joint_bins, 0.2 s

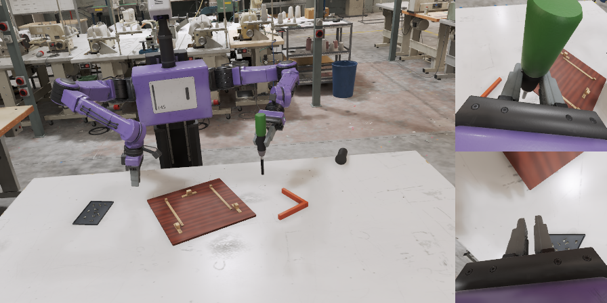R joints 114 39 55 101 78 91 -53, 493 -198 852, -7 -13 -99, 98 -18 -4, 15. L joints 104 72 76 102 104 35 -31, 630 260 1002, 66 -56 -50, -64 -76 0, 31. Torso joints 676. Base. Camera 1825 -63 1562, -89 15 -43, 20 98 -7

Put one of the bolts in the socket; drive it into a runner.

127 132 118 112 126 134 131 31 128 128 128 128 128 128 128 0 128 128 128 128
